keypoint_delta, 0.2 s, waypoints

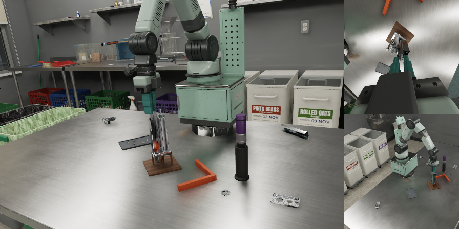R -99 263 931, 0 100 0, -47 0 -88, 15. Camera 480, -3 29 96, 100 9 0

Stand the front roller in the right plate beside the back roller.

R500504500497500495503500505
